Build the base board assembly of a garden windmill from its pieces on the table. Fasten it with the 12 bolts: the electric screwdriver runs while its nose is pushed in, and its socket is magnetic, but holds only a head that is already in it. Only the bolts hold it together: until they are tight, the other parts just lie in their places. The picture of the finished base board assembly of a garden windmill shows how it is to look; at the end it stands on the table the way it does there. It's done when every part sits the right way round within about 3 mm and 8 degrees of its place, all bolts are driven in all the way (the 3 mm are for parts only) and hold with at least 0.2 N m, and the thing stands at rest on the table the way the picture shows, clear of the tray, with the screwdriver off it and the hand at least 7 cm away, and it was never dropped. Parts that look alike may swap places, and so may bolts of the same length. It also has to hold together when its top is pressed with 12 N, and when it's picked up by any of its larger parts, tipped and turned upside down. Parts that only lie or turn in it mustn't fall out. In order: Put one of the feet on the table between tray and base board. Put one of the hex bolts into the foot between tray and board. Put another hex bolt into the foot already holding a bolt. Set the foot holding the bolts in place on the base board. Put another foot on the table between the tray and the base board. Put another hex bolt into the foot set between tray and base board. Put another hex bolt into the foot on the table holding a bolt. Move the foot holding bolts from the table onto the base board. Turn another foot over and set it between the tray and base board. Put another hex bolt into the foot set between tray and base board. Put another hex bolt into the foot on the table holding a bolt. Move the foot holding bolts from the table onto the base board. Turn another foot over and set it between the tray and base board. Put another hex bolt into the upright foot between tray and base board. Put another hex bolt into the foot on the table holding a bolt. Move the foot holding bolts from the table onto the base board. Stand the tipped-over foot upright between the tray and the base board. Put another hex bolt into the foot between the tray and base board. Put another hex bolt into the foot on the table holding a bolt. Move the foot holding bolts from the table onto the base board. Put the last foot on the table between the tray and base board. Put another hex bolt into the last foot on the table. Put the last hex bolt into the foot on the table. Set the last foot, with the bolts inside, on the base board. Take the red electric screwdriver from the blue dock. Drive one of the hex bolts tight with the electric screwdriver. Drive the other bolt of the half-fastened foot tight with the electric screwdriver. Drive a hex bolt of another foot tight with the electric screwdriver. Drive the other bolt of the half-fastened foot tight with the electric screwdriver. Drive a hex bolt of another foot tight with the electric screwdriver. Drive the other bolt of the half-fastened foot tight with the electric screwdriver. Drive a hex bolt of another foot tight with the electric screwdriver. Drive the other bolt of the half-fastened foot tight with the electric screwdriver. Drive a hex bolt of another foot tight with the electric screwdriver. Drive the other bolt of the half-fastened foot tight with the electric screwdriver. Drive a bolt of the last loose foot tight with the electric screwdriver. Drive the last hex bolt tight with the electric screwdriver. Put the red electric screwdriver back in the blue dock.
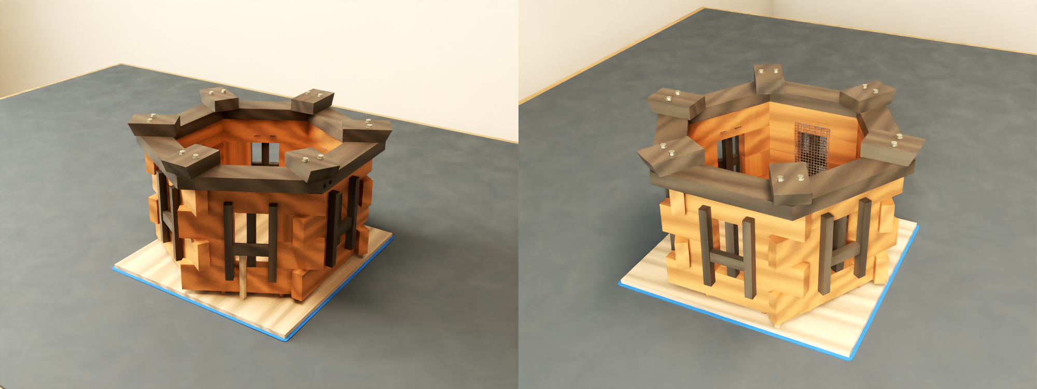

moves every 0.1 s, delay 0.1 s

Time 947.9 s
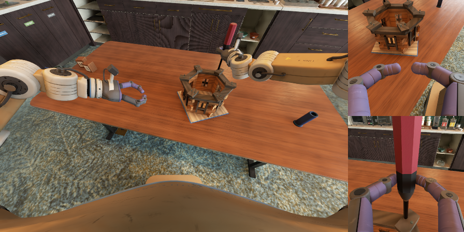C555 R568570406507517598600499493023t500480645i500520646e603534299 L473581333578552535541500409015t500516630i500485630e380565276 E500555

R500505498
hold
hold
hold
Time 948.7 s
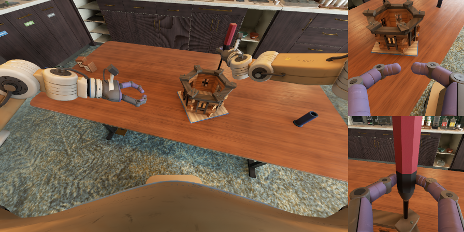C555 R568571406507517598600499493023t500480645i500520646e603535299 L473581333578552535541500409015t500516630i500485630e380565276 E500555

hold
R500506498
Rt500521490i500458476
Rt500519492
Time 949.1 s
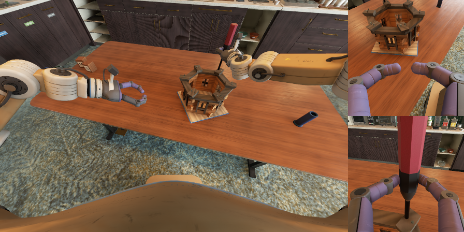C555 R568571406507517598600499493023t500482645i500521647e603535299 L473581333578552535541500409015t500516630i500485630e380565276 E500555

Rt500522490
Rt500524489
Ri500461479
hold
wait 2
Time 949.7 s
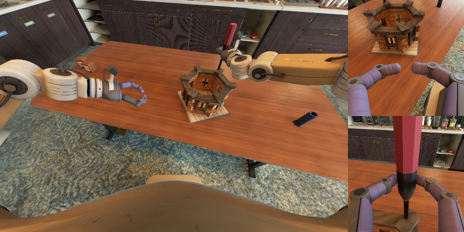C555 R568571406507517598600499493023t500481645i500520646e603535299 L473581333578552535541500409015t500516630i500485630e380565276 E500555

hold
hold
hold
hold
hold
Ri500461478
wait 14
R501503498
R500498498
R500491499
R500484499
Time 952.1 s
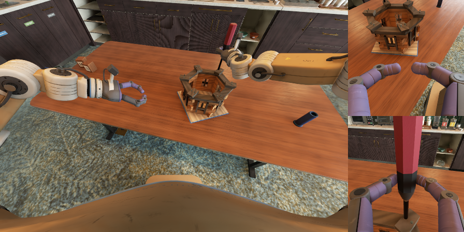C555 R567570406507518598600499493023t500481645i500520646e603534299 L473581333578552535541500409015t500516630i500485630e380565275 E500555

R500472499500498500500
R498458498500494500500
R489460500500491500500
R472474506500489501500
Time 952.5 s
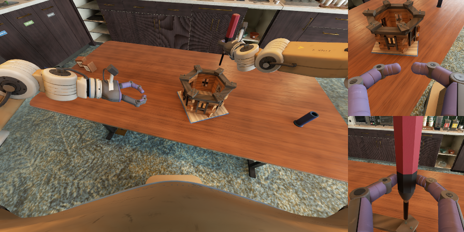C555 R567558406502519598600499498023t500481645i500520646e606527297 L473580333578552535541500409015t500516630i500485630e380565275 E500555

R457488511501489501500
R450496513501489501500
R454504511501489500500t500524489
R465516507501489500500
